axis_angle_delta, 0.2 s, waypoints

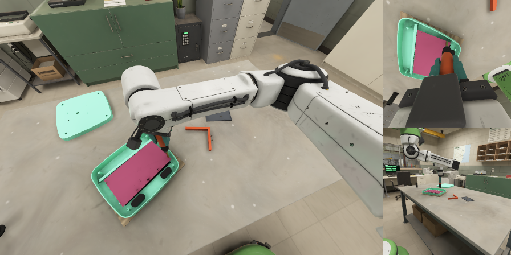R 753 196 954, -1 1 -100, -50 -87 0, 30. Base. Head -20 56. Camera 509 171 1363, 52 -19 -83, -34 -94 0

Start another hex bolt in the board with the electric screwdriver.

position: 0.0 0.0 -0.5; rotation: -0.65 -0.70 -0.30 0.1; gripper: 0.0
